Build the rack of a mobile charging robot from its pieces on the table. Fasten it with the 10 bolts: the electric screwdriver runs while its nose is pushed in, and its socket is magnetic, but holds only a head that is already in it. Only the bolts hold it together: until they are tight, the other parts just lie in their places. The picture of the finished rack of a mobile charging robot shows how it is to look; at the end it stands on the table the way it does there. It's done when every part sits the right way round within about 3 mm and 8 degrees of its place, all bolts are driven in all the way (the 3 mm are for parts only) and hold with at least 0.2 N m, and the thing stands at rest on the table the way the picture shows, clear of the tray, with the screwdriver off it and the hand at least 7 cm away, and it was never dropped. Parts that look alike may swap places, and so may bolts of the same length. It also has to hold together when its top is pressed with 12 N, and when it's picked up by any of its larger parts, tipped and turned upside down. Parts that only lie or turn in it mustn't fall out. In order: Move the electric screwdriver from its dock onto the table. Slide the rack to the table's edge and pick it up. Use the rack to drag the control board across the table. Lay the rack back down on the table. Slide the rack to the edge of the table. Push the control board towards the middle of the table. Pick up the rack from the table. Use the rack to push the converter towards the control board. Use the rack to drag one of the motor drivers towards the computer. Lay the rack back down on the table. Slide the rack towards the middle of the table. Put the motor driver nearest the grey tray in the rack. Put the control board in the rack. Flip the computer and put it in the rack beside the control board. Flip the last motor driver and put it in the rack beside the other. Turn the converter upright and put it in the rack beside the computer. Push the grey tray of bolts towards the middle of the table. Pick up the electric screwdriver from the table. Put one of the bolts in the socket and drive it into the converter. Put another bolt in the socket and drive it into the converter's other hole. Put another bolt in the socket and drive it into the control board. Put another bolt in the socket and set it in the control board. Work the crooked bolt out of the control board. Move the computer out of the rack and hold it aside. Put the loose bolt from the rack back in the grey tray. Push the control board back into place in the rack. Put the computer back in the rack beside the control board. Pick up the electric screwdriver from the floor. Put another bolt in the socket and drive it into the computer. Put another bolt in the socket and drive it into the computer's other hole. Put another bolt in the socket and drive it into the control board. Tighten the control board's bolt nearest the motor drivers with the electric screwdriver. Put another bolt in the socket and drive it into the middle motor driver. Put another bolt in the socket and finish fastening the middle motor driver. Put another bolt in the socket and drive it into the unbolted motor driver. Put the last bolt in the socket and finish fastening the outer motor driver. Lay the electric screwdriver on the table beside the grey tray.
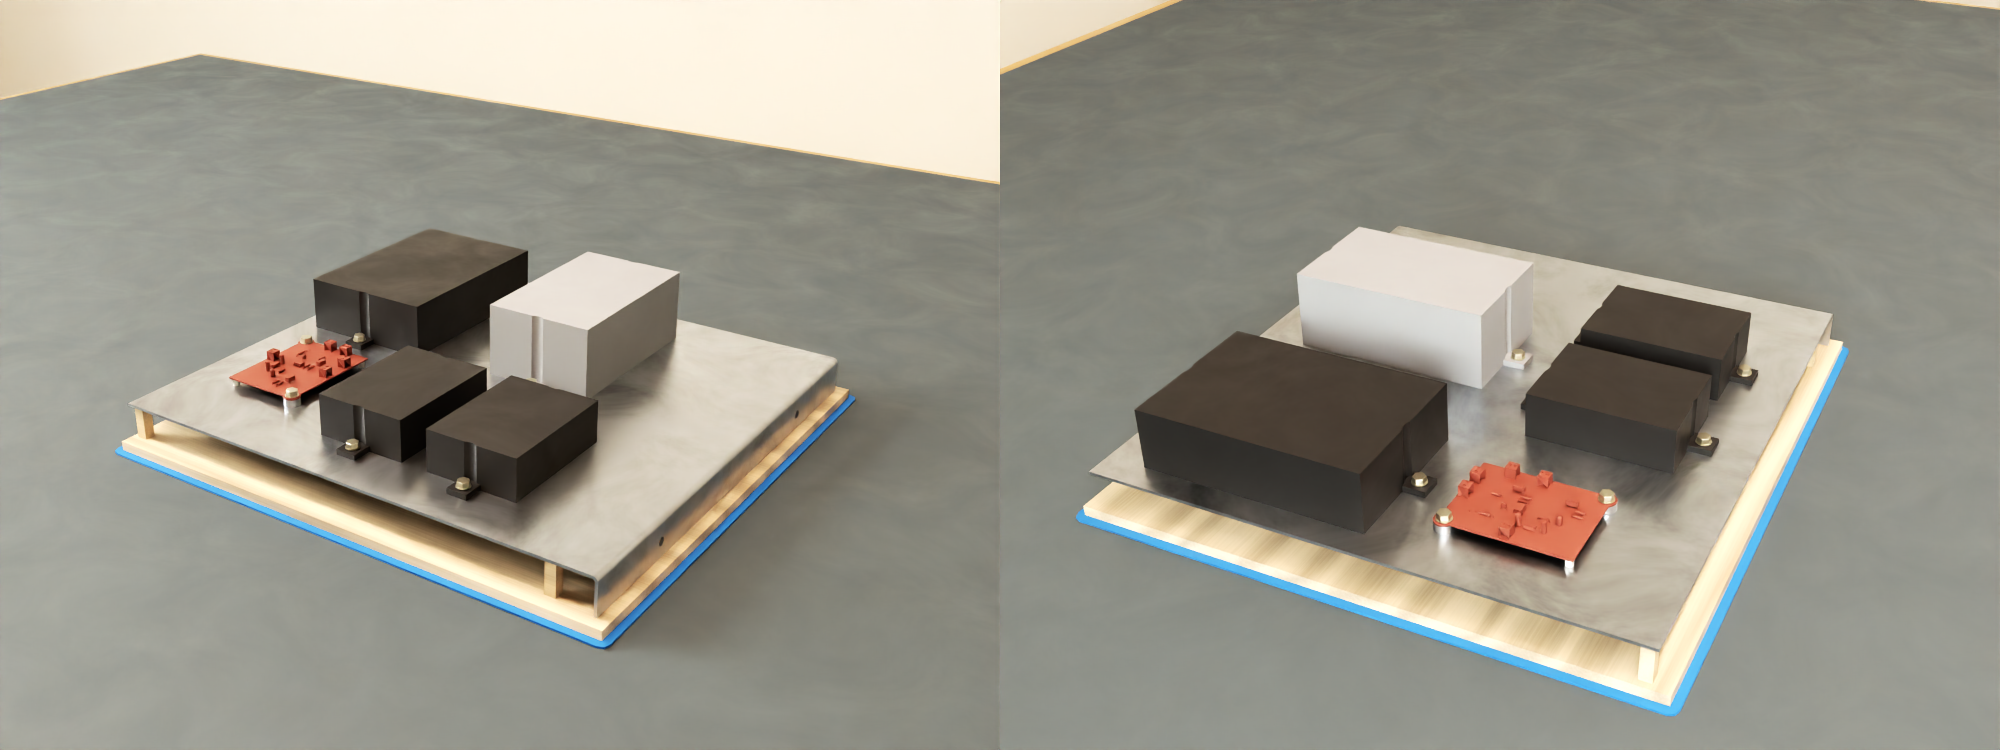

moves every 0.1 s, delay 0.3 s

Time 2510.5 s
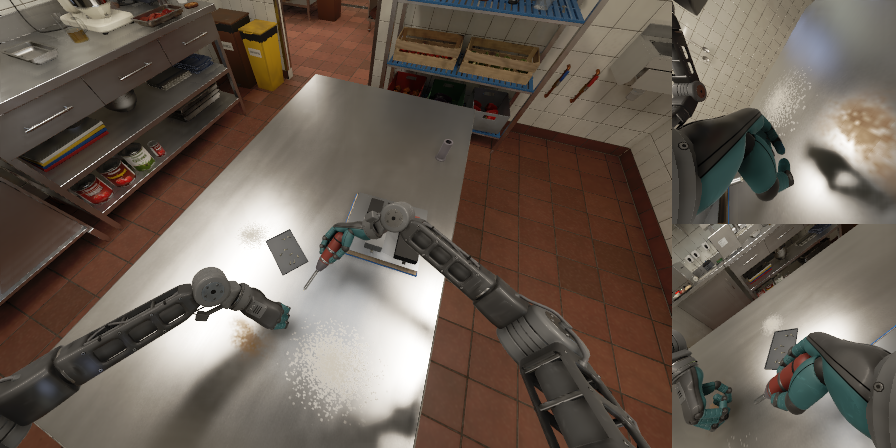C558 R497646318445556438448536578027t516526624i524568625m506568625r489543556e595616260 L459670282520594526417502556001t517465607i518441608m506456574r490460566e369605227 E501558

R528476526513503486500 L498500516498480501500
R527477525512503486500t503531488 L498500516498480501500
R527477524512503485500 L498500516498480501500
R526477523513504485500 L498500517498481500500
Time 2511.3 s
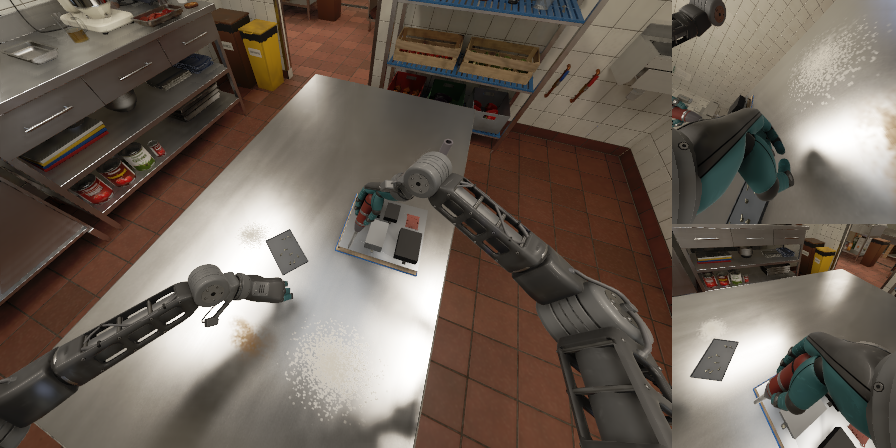C558 R521629340472591469470522593027t515526624i524567625m506568625r489543556e604598267 L457670295503597525400503503002t517466607i518441608m506456574r490460566e369605226 E501558

R522496521511503487500 L498500515497480499500
R521500519510503490500 L498501515497480499500
R518505517506502493500 L498500516498481500500
R515508514503501496500 L498500516498481499500
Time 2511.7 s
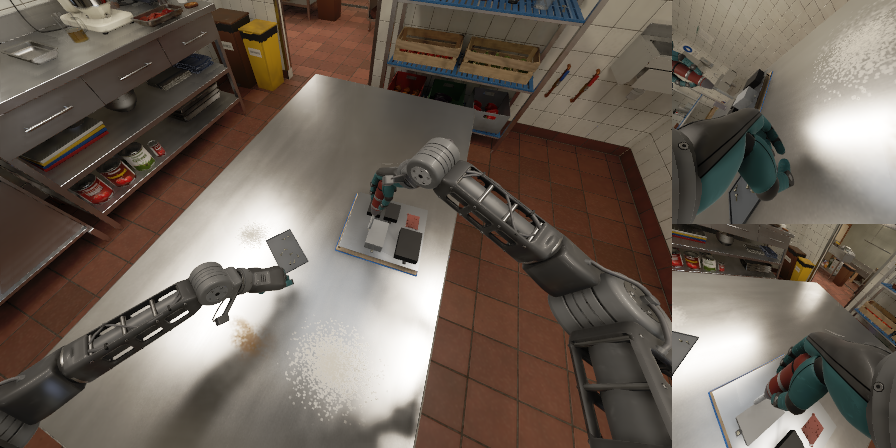C558 R532625350491599486477511597027t515526624i524567625m506568625r489543556e605591269 L456670302497598521403503475002t517466607i518441608m506456574r490460566e370606227 E501558

R508505509 L498500516498480499500
L498500516498480498500
R500499500 L499500515498480498500
L498500516498480498500
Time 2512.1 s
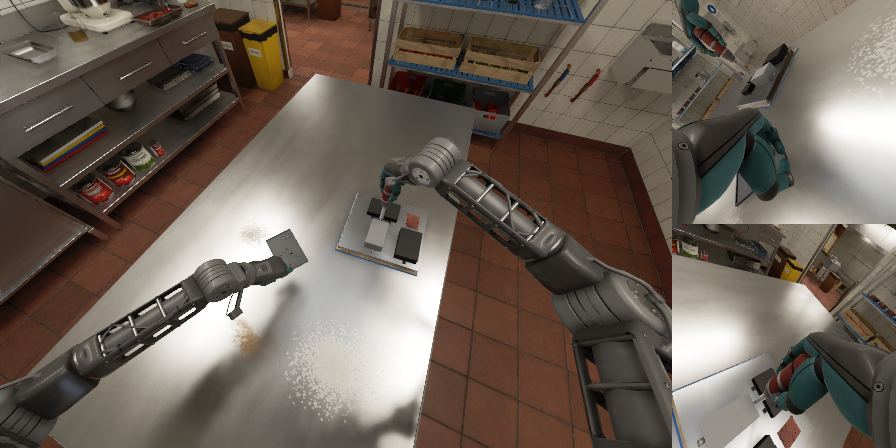C558 R539627356499600494480506598027t515526624i524567625m506568625r489543556e606590269 L455670308493599516414502449002t517466607i518441608m506456574r490460566e372610228 E501558

L498500516498480498500
L498499516499480498500
L498499517499481499500
Rt503531488 L498499518498481499500
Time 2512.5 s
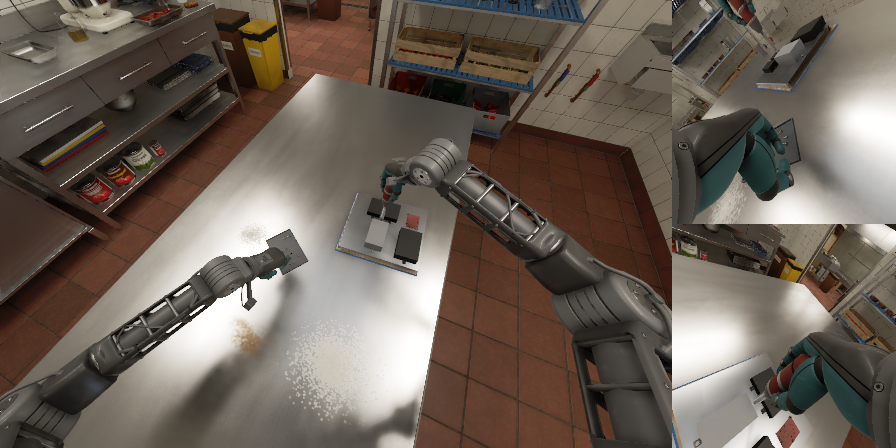C558 R539627357499600494480506598027t515526624i524567625m506568625r489543556e606590269 L454670314493599510432502426002t517466607i518441608m506456574r490460566e377616228 E501558

L498499518499480498500
L498499516500480497500
L498500513500480497500
L499500513499481498500
